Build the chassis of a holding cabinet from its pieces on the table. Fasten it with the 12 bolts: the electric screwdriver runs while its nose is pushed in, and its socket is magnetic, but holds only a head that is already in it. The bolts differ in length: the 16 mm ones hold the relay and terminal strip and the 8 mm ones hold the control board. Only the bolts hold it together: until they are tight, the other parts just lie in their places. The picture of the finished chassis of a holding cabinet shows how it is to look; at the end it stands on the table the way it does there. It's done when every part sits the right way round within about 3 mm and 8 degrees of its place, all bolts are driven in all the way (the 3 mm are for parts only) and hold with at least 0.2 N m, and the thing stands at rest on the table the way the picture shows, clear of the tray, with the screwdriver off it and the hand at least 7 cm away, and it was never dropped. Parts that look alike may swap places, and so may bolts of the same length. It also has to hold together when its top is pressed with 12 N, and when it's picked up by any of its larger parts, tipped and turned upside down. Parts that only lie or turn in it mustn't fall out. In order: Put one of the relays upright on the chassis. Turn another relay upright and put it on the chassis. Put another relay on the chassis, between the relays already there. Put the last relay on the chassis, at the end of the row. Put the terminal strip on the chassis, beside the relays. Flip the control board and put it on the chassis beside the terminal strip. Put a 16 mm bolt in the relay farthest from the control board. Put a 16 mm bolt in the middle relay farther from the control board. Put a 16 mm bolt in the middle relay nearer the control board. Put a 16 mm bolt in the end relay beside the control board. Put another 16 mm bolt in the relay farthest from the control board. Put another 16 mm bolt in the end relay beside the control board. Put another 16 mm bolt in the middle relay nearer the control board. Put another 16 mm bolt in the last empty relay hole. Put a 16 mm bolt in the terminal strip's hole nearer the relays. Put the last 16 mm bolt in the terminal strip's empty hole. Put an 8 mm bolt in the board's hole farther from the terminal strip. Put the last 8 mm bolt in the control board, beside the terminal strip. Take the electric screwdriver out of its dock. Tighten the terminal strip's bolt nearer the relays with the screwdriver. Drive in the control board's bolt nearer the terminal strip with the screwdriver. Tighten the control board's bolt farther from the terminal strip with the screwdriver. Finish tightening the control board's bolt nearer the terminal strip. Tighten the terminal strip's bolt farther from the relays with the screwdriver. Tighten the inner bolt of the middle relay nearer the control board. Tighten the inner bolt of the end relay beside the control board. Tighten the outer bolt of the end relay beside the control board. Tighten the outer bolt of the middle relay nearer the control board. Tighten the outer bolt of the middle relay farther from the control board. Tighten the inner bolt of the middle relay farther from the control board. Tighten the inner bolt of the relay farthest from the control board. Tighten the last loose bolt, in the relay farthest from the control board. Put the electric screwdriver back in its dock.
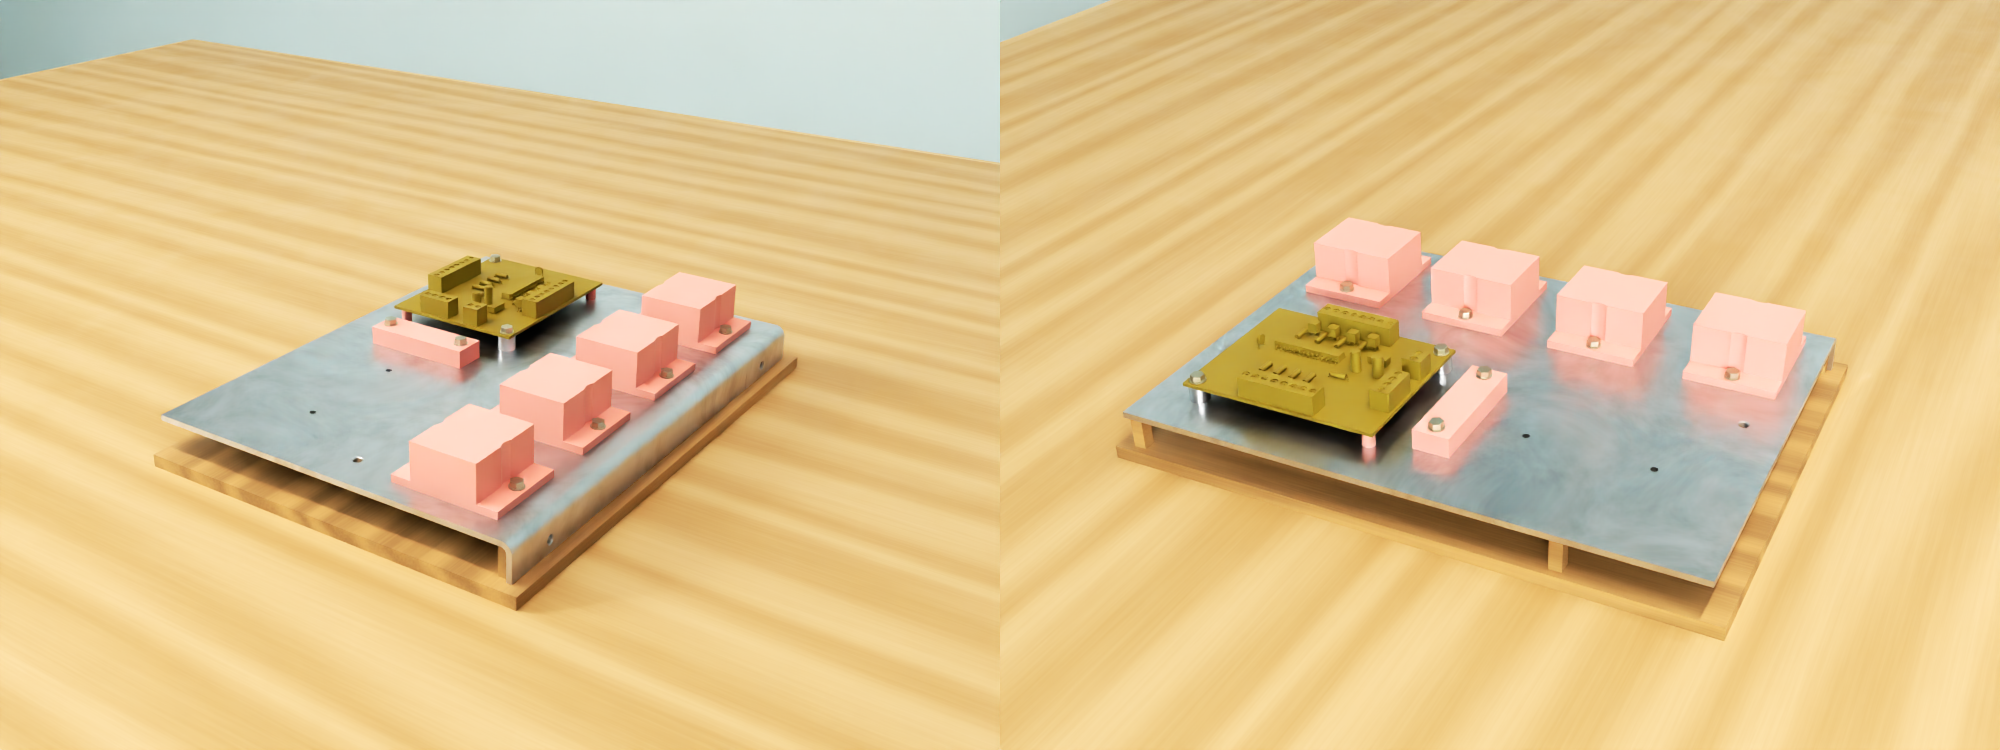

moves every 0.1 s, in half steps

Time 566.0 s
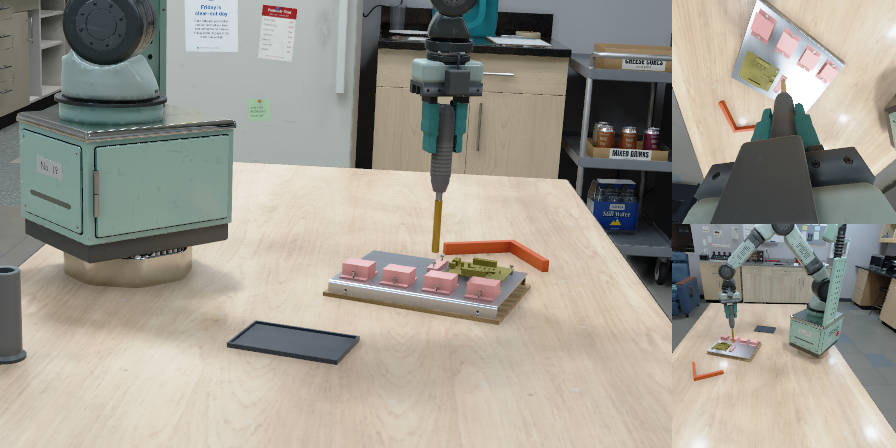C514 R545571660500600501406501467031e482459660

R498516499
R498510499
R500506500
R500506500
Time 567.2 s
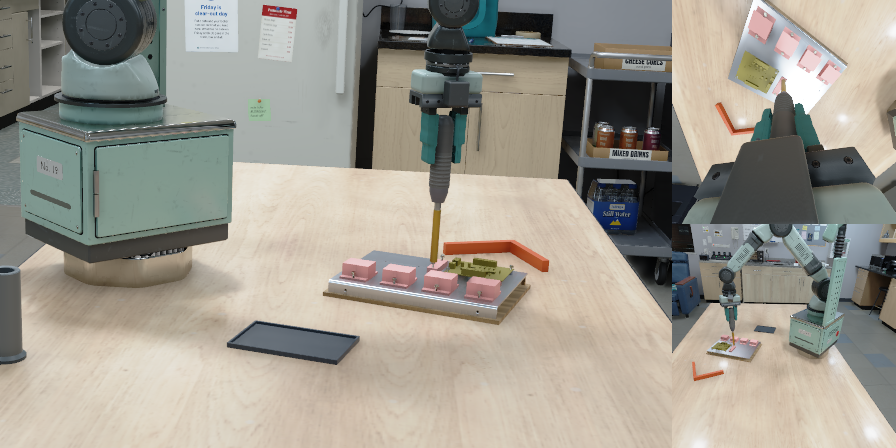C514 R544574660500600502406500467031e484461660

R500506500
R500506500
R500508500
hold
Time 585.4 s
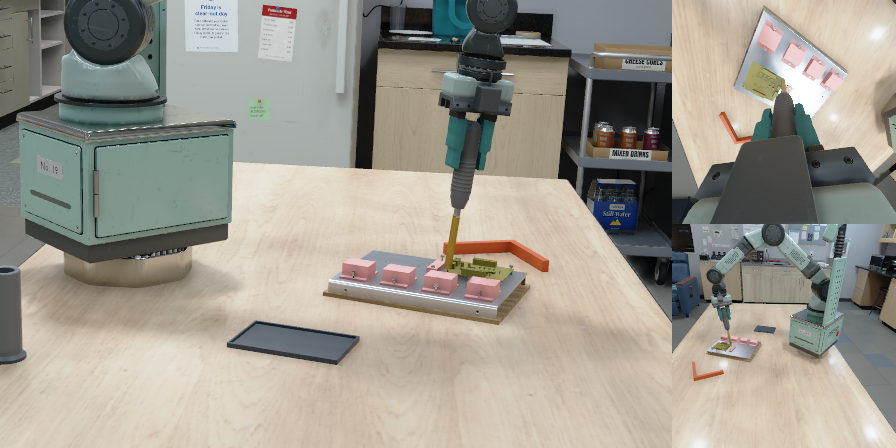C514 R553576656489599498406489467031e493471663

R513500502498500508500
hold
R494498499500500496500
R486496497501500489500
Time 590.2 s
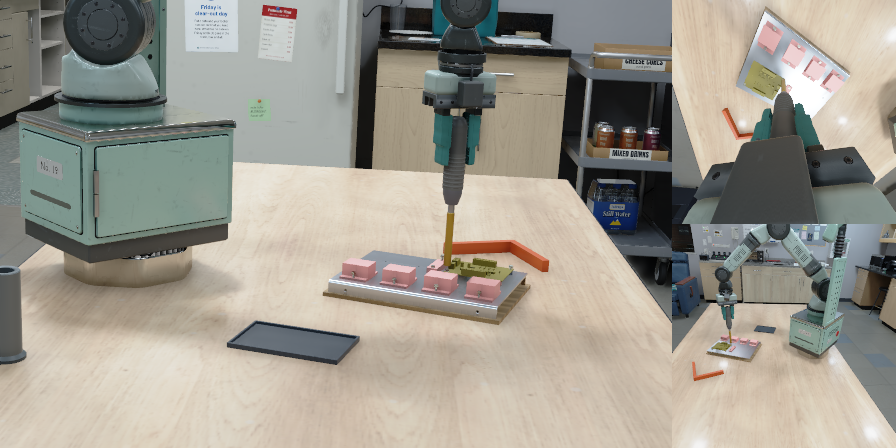C514 R549572655500600500406500466031e486462662

R500478500
hold
hold
hold
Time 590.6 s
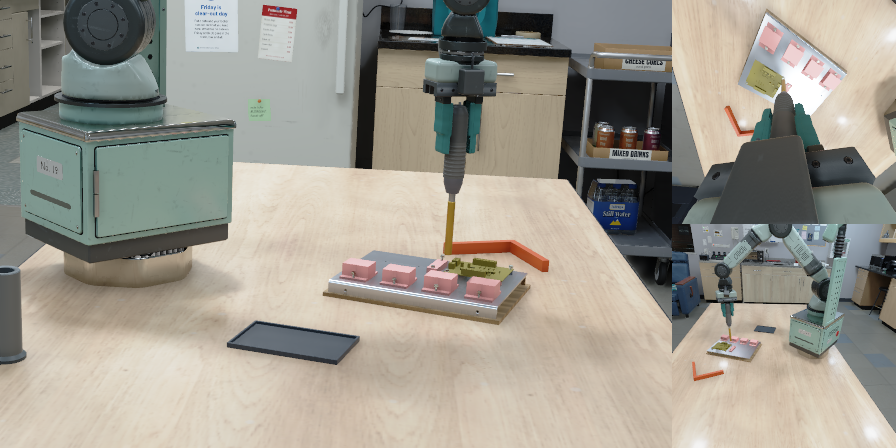C514 R549570655500600500406500466031e484461662

hold
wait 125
R502496501
R507492504
R517488506
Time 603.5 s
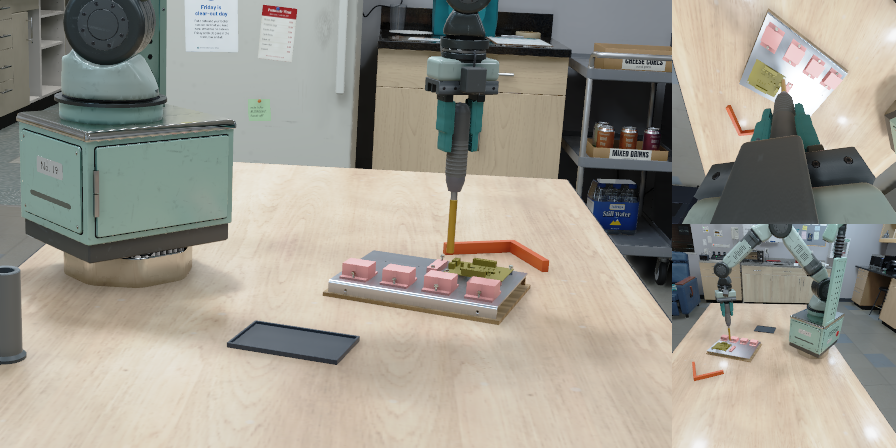C514 R550569656500600500406500466031e485461662

R536486509
R554488513
R572494518
R580500520
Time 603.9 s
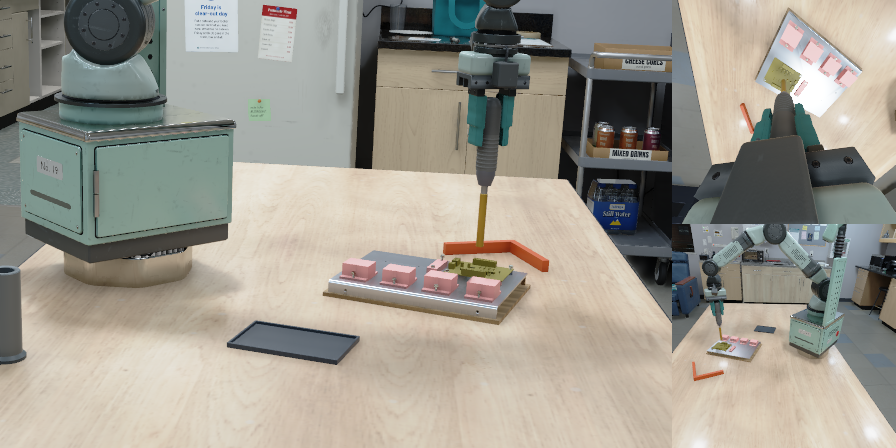C514 R563567659499600500406499466031e491468663

R570504517
R554504513
R535506506
R522506505
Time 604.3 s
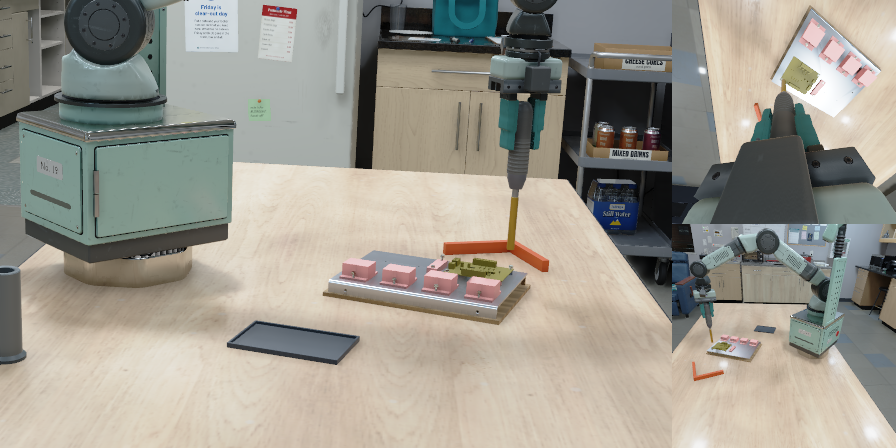C514 R574568661500600500406500466031e498478664

hold
hold
R500498500
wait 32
R501500498
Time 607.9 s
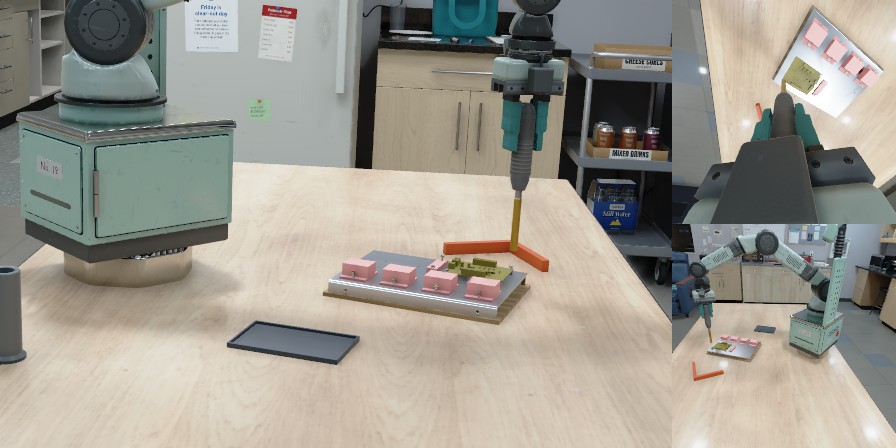C514 R574569661500600500406500466031e499479664

R504510497504500502500
R504518496509500504500
R506522492510500507500
R507518490506500505500
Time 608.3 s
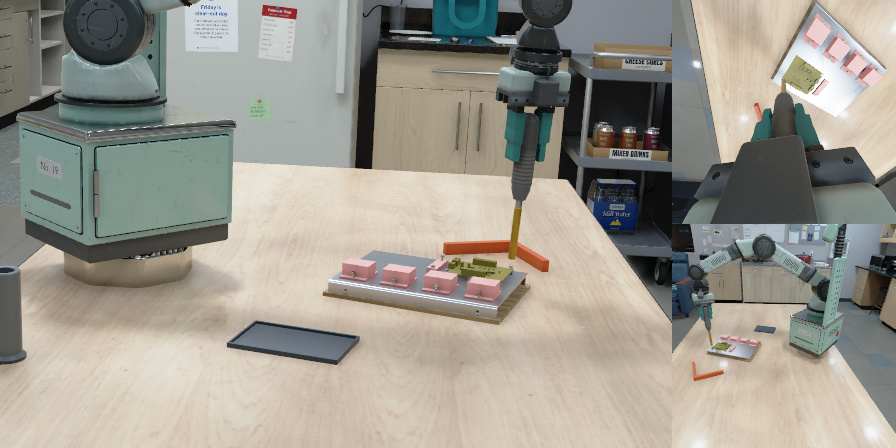C514 R575572660497600505406499466031e502483661

R505514494504500502500
R502510496
R500506500
R499504502
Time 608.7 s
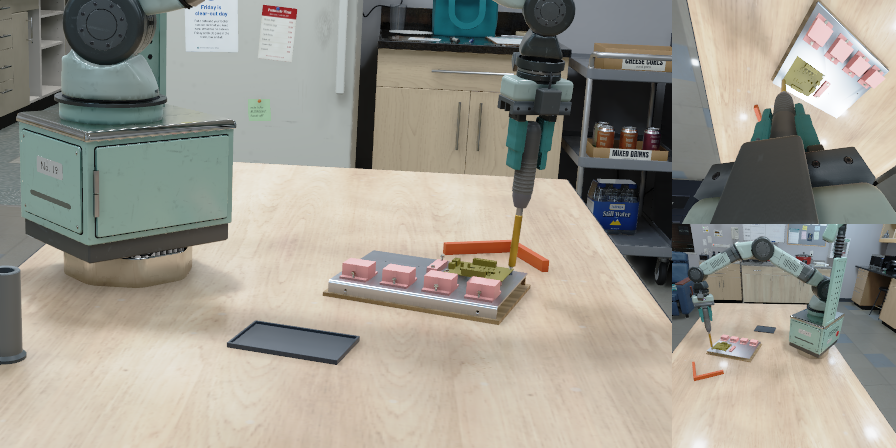C514 R576575659496600507406498466031e503485660

R502504501
hold
R500504500
R498504499502500501500
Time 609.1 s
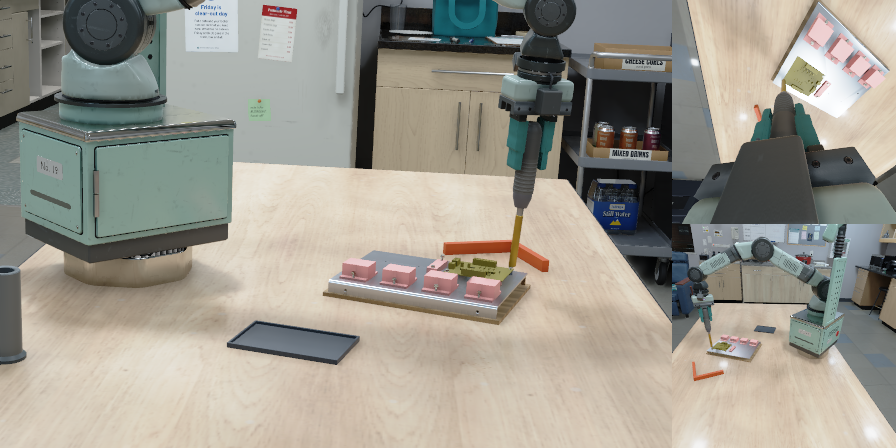C514 R576575659496600507406498466031e503486660

R504506491507500504500
R510506485512500508500
R509506487510500507500
R504506496504500504500
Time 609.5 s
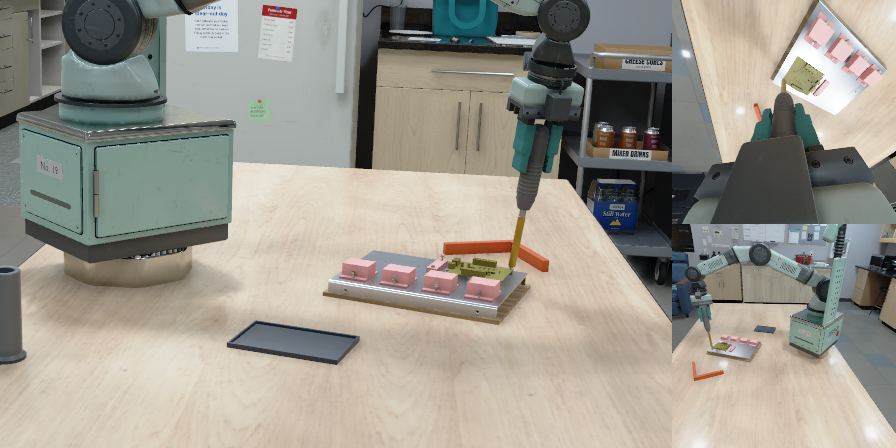C514 R578575657491599513406496465031e506491656

R499504502500500500500
R494502508496500496500
R488500514490500493500
R484502519489500490500
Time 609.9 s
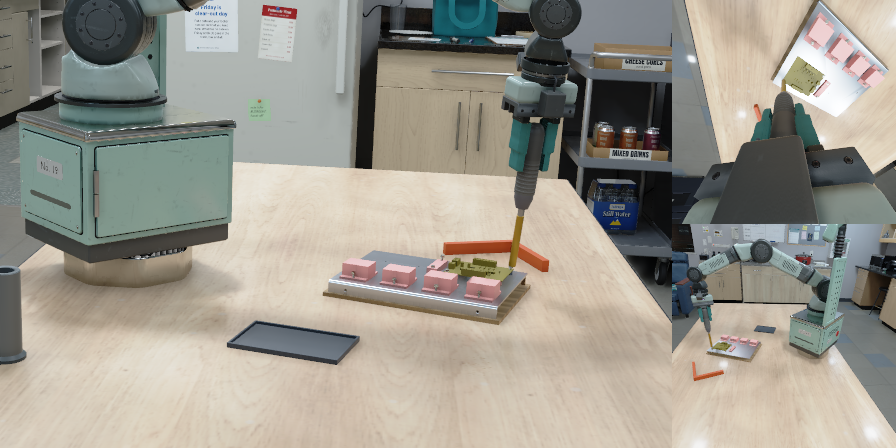C514 R576575659495600508406498466031e504488658

R484502519487500489500
R485502517488502492500
R490502511
hold
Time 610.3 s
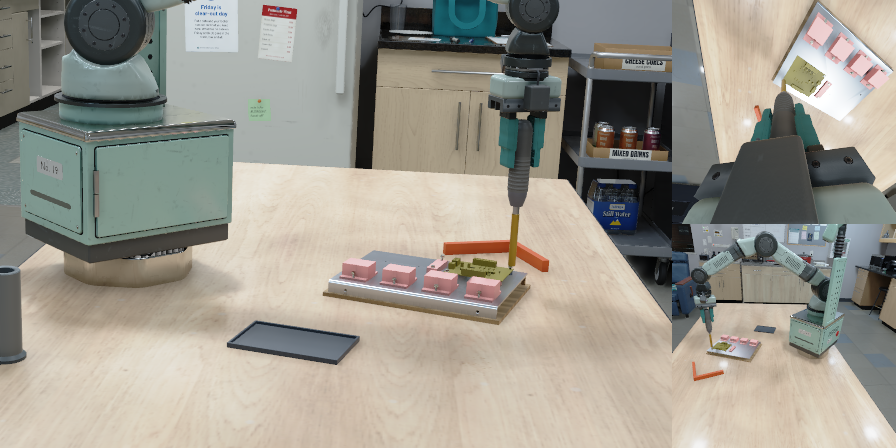C514 R574575662501600501406501466031e500481664

hold
hold
hold
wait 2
R505504498502500505500
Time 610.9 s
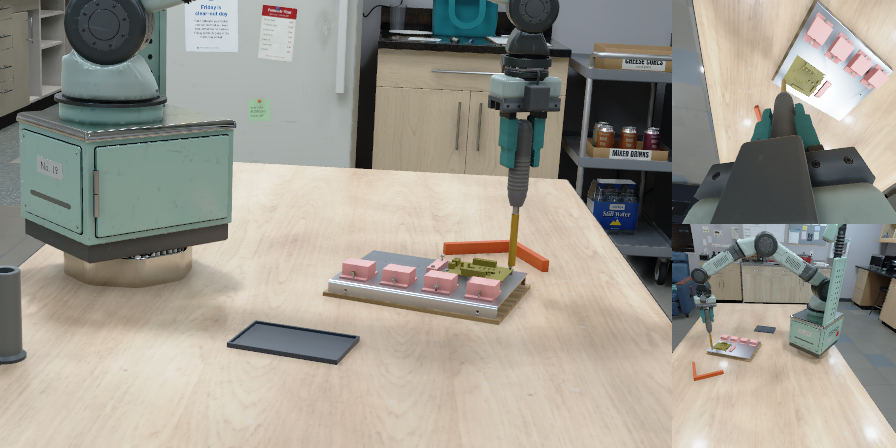C514 R574575662501600501406501466031e500481664

R516504495503498513500
R525504490505500516500
R526506488505500516500
R520504492505500512500
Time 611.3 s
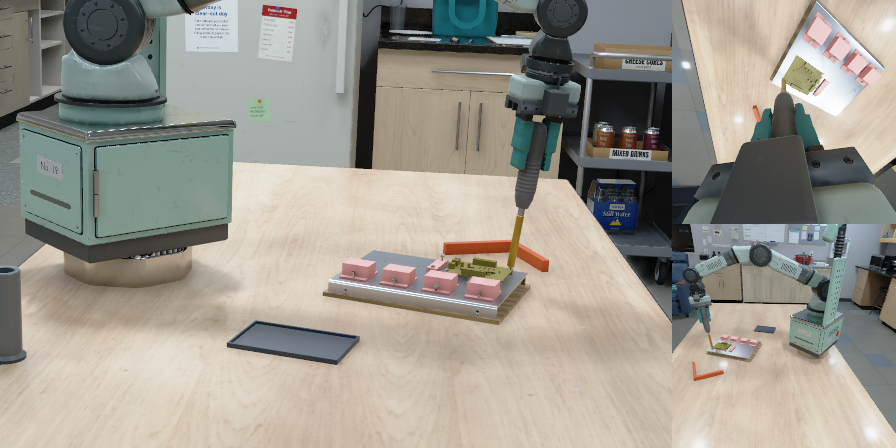C514 R578576660489599505406491466031e507493661

R514502494503500508500
R506500496501500503500
R495498502498500495500
R487498504495500488500
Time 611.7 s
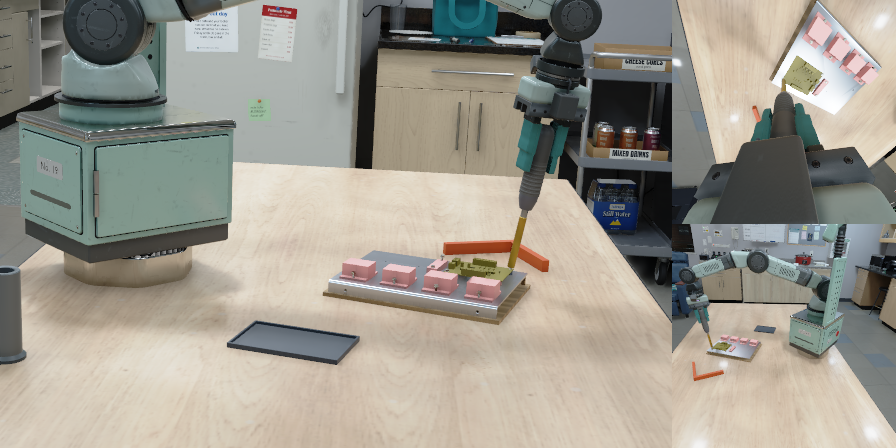C514 R579576660487599506407490466031e508497660

R482498509493500487500
R482498509493500487500
R480498508494500486500
R484498505495500488500
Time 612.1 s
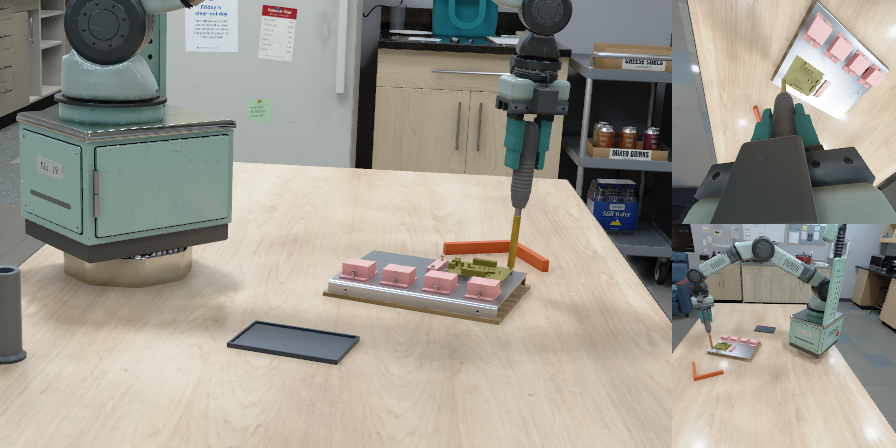C514 R575575662497600501406498466031e502484664

hold
R498500499
hold
hold
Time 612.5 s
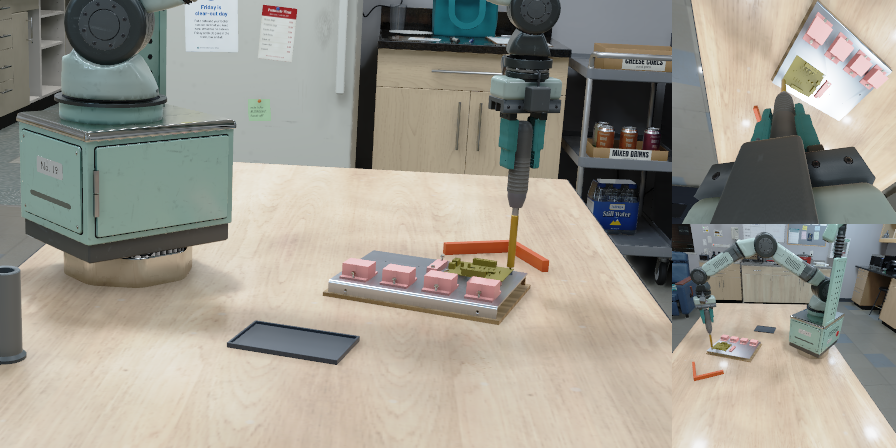C514 R574575662500600501406500466031e501481665

hold
hold
hold
R500506500
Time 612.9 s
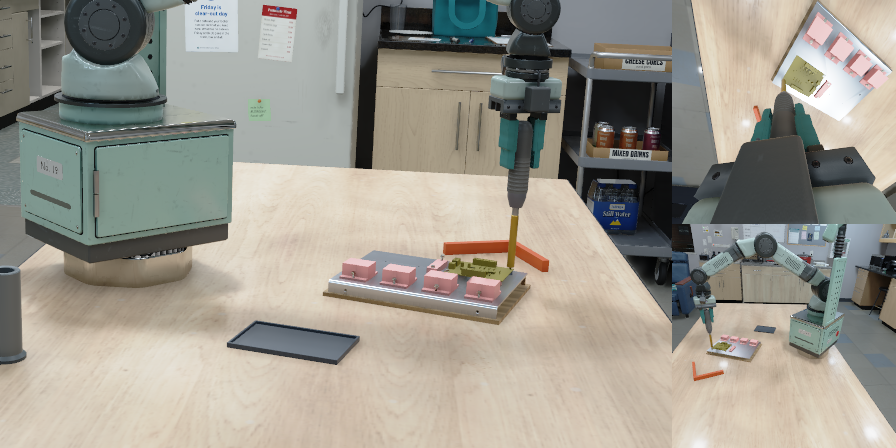C514 R574575662500600500406500466031e501481665

R500510500
R500510500
hold
hold
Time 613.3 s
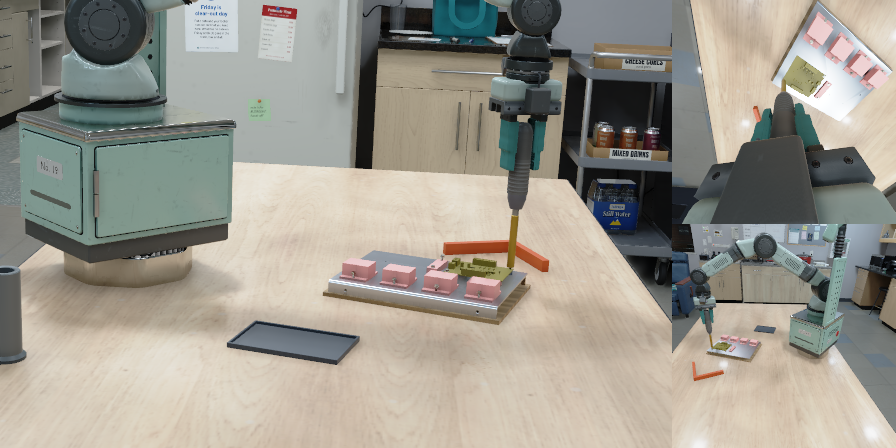C514 R574576662499600500406500466031e501482665

hold
hold
hold
hold
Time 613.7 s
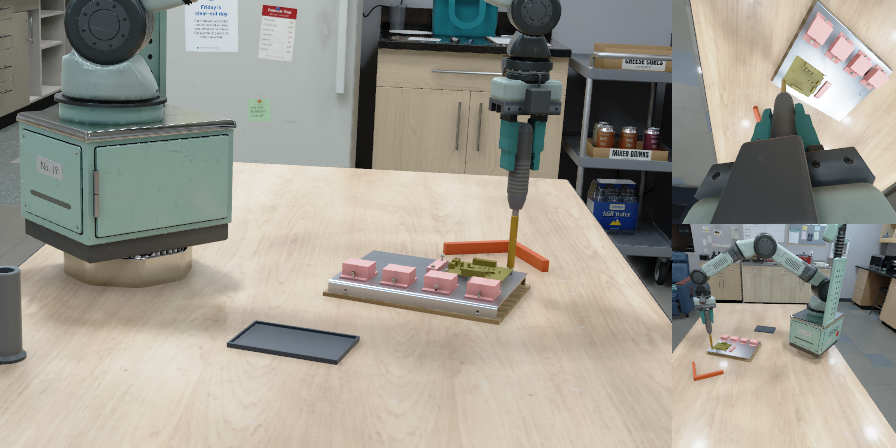C514 R574576662499600500406500466031e501482665

hold
hold
hold
hold
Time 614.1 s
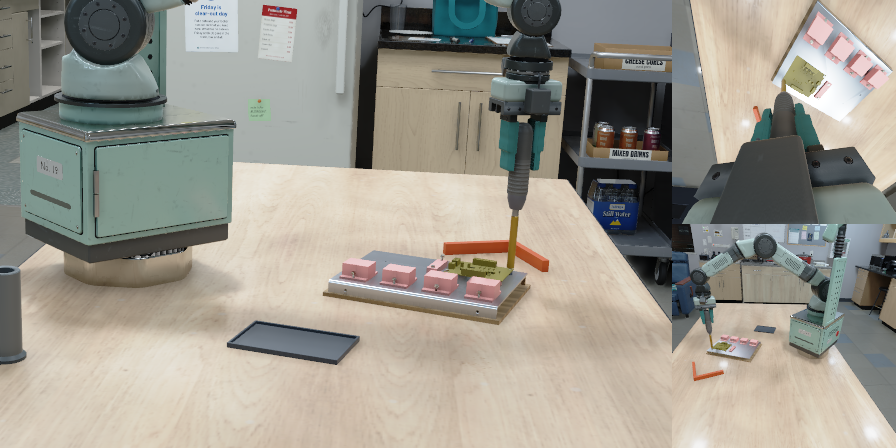C514 R574576662499600500406500466031e501482665

hold
hold
hold
hold
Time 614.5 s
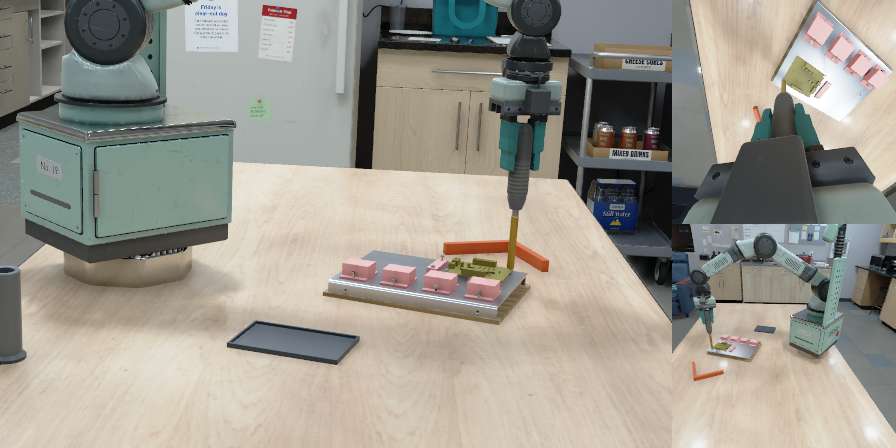C514 R574576662499600500406500466031e501482665

R498508499
hold
hold
R500508500
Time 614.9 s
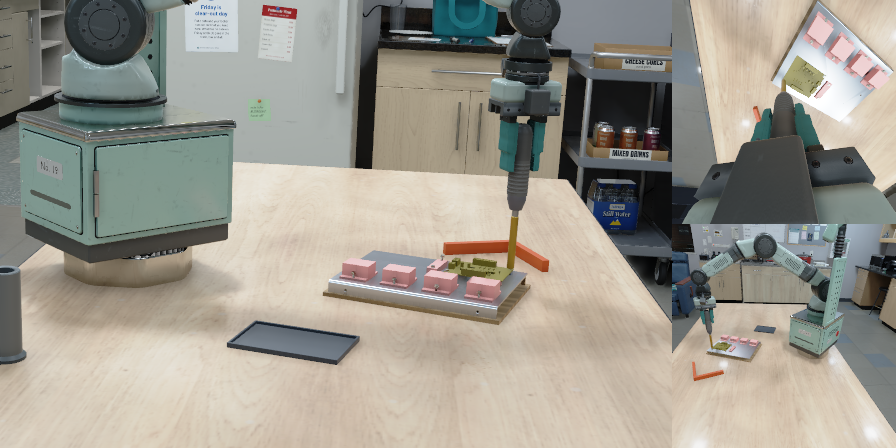C514 R574576662500600500406500466031e501482665

hold
hold
R498508499
hold
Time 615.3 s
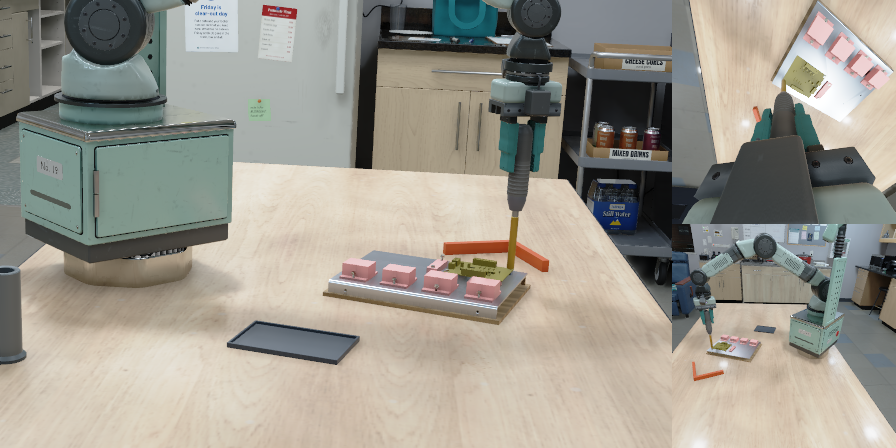C514 R574577662500600500406500466031e501482665

hold
hold
R500508500
hold
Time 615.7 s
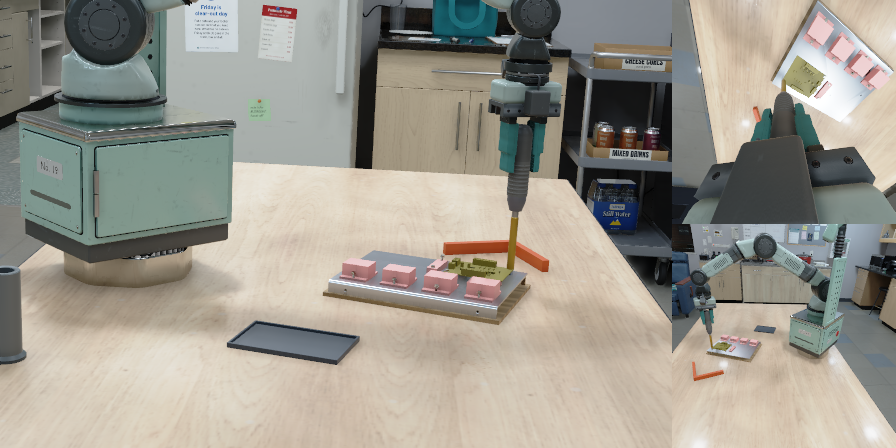C514 R574577662499600500406500466031e501482665

R498508499
hold
hold
R501508498
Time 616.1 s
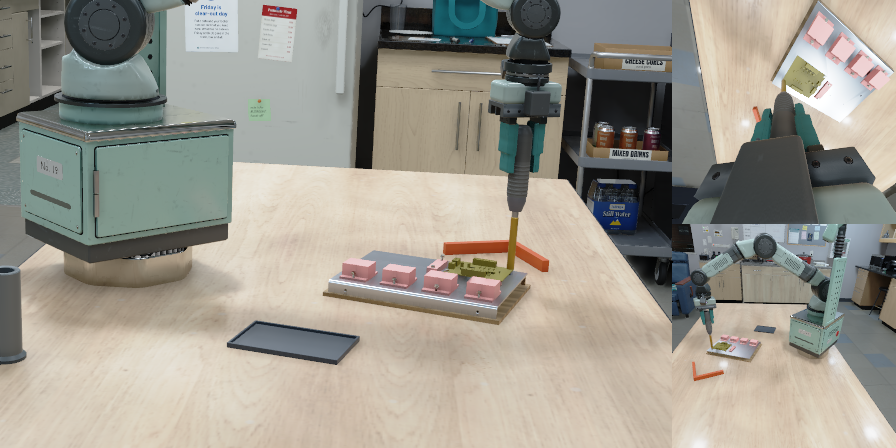C514 R574577662500600500406500466031e501482665

hold
R498510499
R498508499
hold
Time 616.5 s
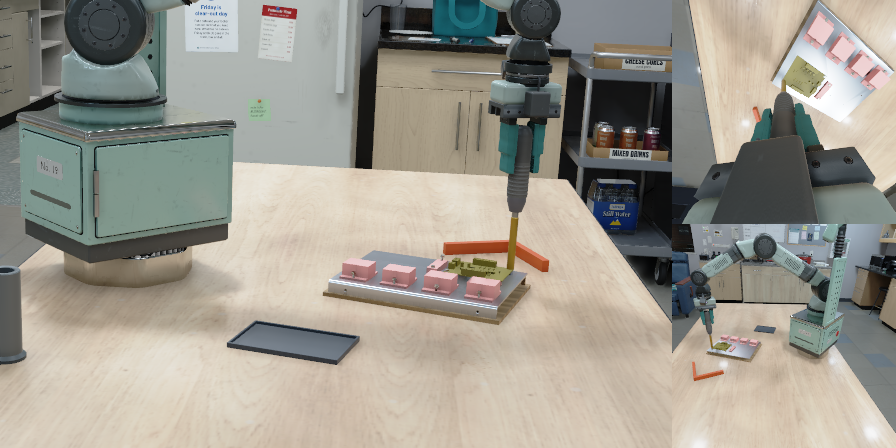C514 R574577662500600501406500466031e501482665

hold
R498510499
hold
hold
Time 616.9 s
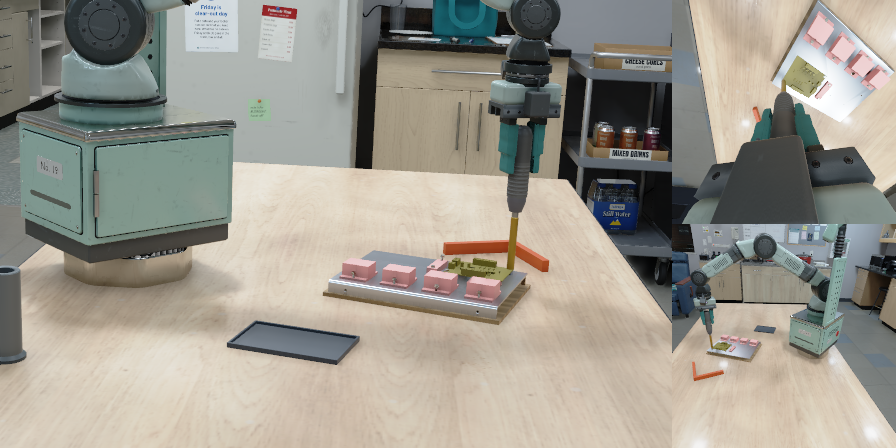C514 R574577662500600501406500466031e501482665

hold
hold
hold
hold
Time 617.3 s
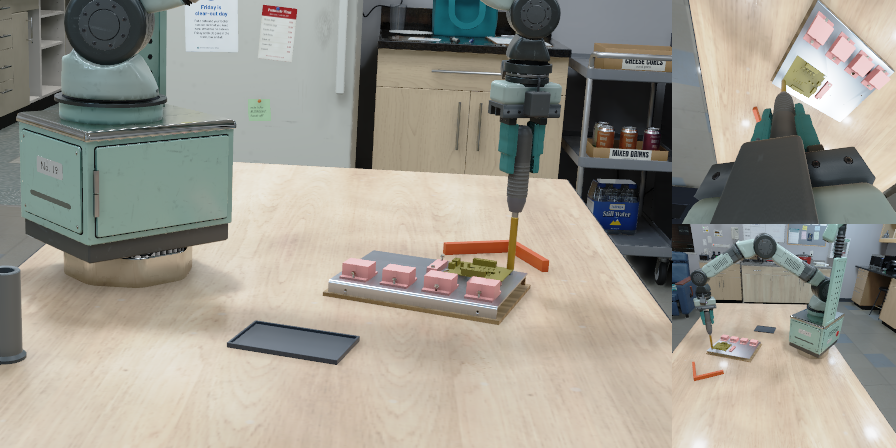C514 R574577662500600500406500466031e501482665

hold
hold
hold
hold
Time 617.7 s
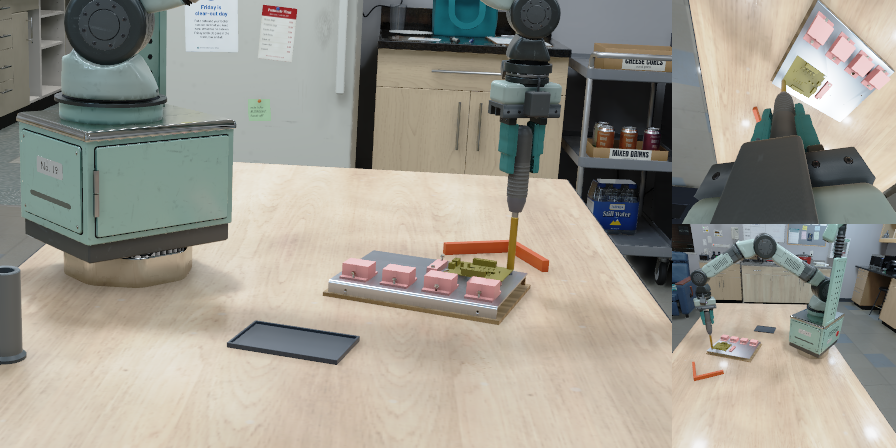C514 R574577662500600500406500466031e501482665

hold
hold
R501504498
R501498498
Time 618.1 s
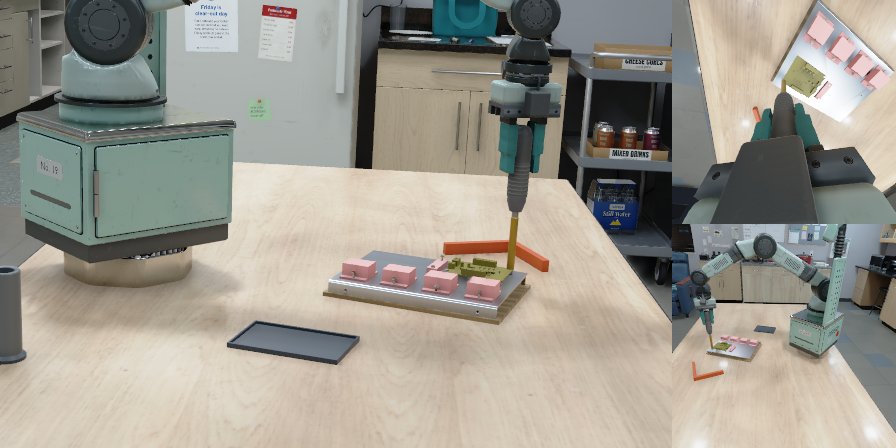C514 R574577662499600501406500466031e501482665

R496500496502500496500
R487502489507500490500
R481500479513500487500
R479500476517500484500
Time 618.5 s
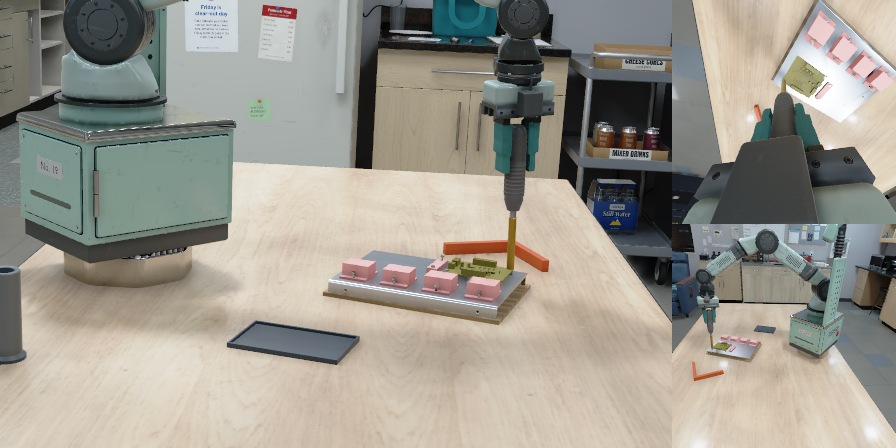C514 R572576660506600507406508466031e498477660

R475502474518500482500
R477502475518500482500
R479500476517500484500
R482500482513502487500
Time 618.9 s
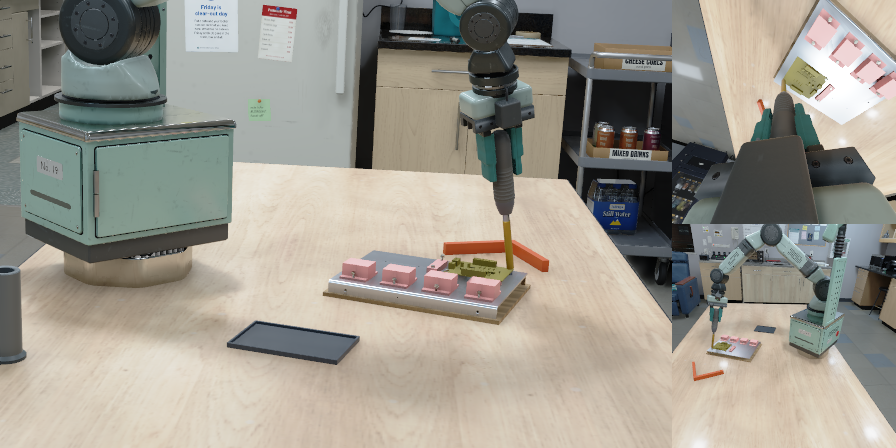C514 R566578655520596521409525468031e491470647

R485498486510500489500
R492494489507500495500
R496494494504500497500
R499492497
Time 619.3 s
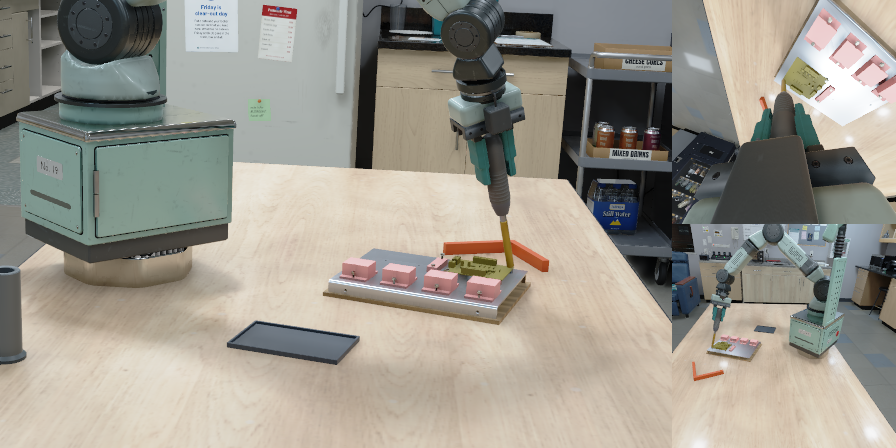C514 R564578652525593526410532470031e489469641

R498482499
R498472499
R500474500
R500486500
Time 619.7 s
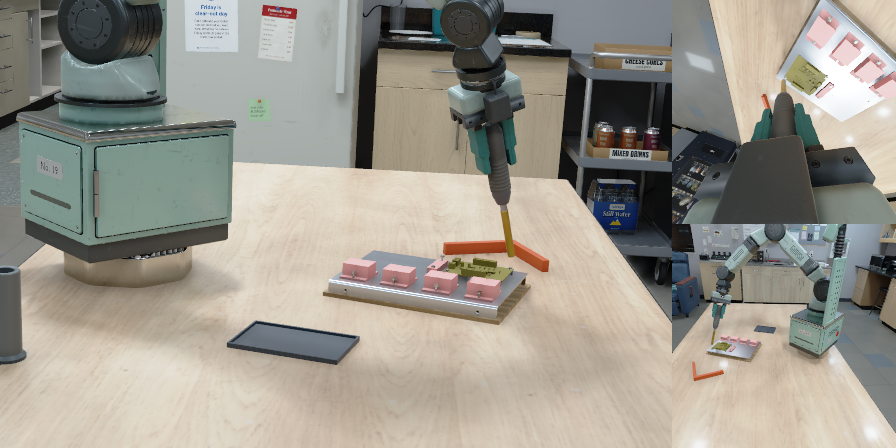C514 R564573652525593526410532470031e487466642

hold
hold
hold
hold
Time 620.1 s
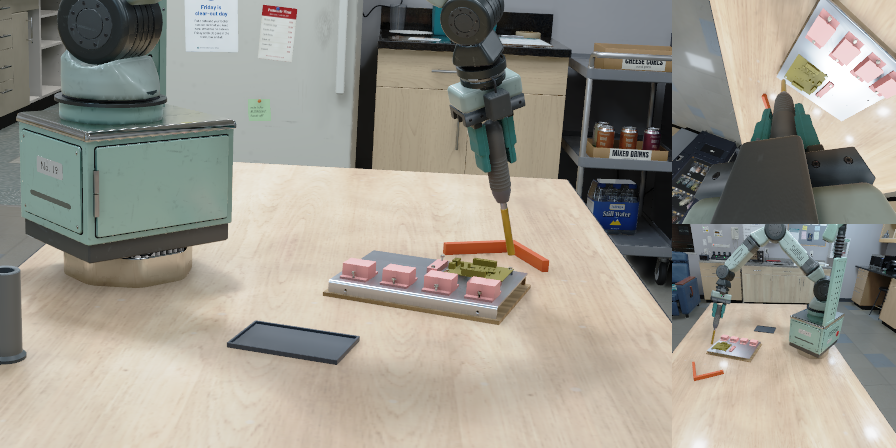C514 R564573652525593526410532470031e486466642

hold
hold
hold
hold
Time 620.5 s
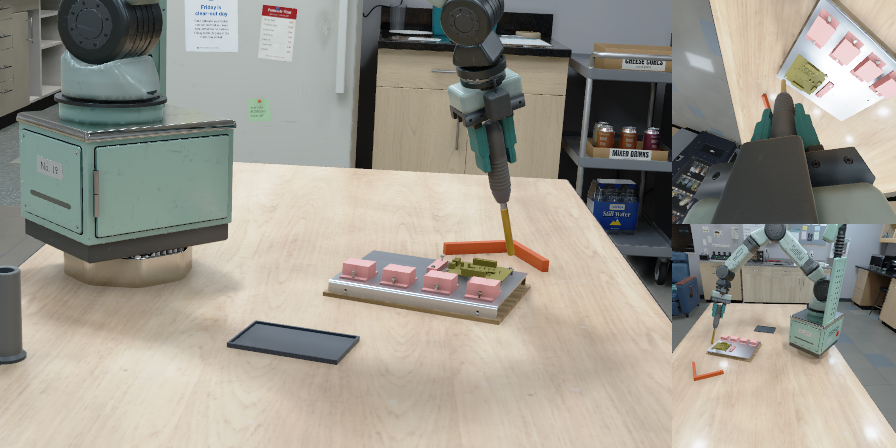C514 R564573652525593526410532470031e486466642

hold
hold
hold
hold
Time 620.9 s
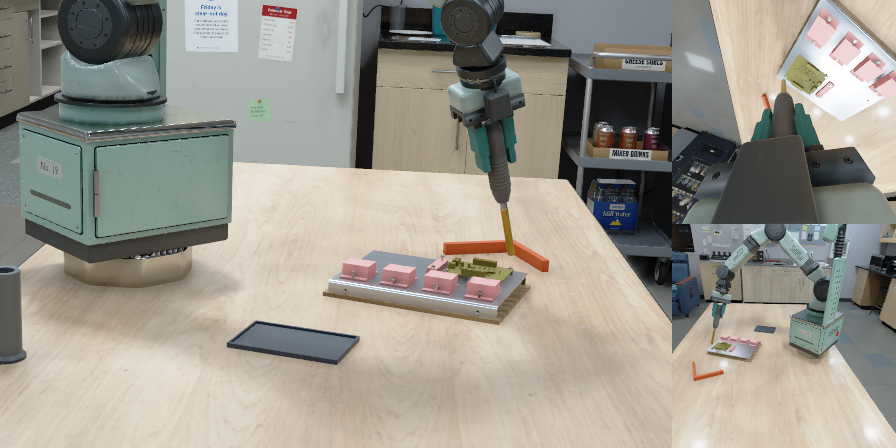C514 R564573652525593526410532470031e486466642

hold
hold
hold
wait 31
R500492500499500502500
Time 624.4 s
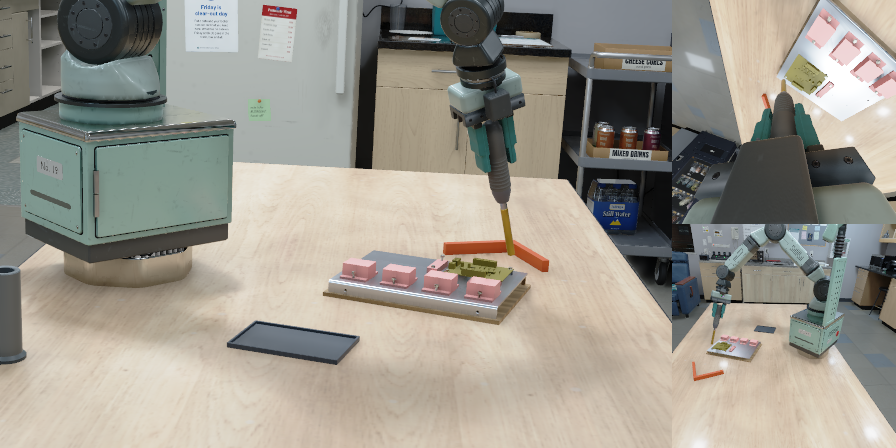C514 R564573652525593526410532470031e486466642

R493484501496500503500
R476480504488502510500
R457480505479502521500
R446484509474502525500
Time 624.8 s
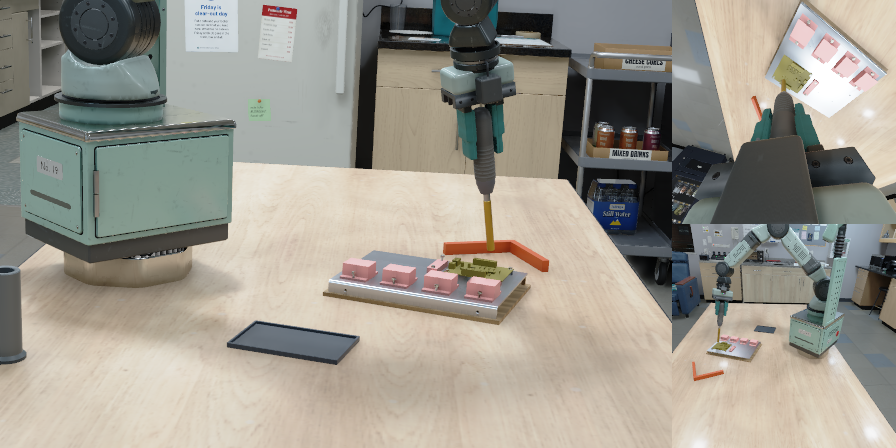C514 R558569653515598515407519468031e485463649

R448492505474502525500
R459496506479502521500
R473498504486502515500
R485500504491502509500
